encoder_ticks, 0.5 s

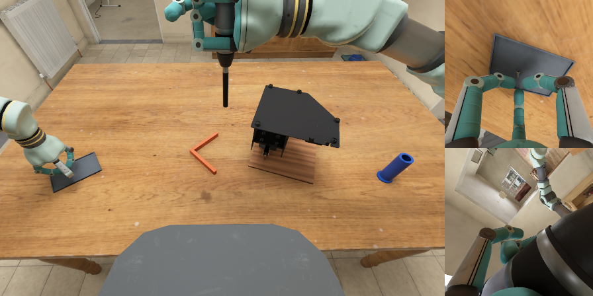R joints 91 39 -70 117 -57 24 48, 422 71 498, 0 100 -1, -99 0 -16, 2, tips 0 0 136, -4 -3 82, 14 -16 79. L joints 92 64 -118 81 -106 76 -14, 478 498 31, 0 -1 -100, 99 -13 0, 13, tips 0 15 132, 13 -7 132, -13 -7 133. Torso joints 332. Base. Camera 103 1 602, 63 -1 -77, -1 -100 0
3084,2487,1251,3380,1397,2316,2592,2,0,0,136,-4,-3,82,14,-16,79,3093,2781,709,2968,844,2912,1890,13,0,15,132,13,-7,132,-13,-7,133,332,0,0,2048

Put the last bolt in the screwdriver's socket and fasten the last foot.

3088,2487,1249,3379,1396,2320,2593,4,0,0,136,8,18,22,-21,2,21,3082,2781,711,2967,845,2900,1896,13,0,15,132,12,-6,132,-13,-7,133,332,0,0,2048
